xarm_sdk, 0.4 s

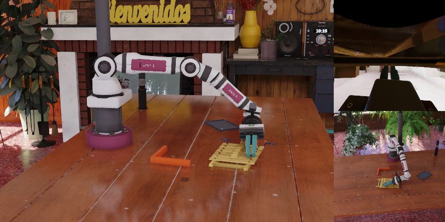R 524 -138 32, 2 -94 -34, 100 -1 7, 6. Camera 556 -1611 514, -20 95 -23, 98 20 -1
arm.set_servo_cartesian([523.8, -138.2, 31.7, 168.0, 69.6, 78.3])
arm.set_gripper_position(65)

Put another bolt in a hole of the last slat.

arm.set_servo_cartesian([523.4, -137.7, 26.2, 167.5, 70.4, 77.9])
arm.set_gripper_position(40)
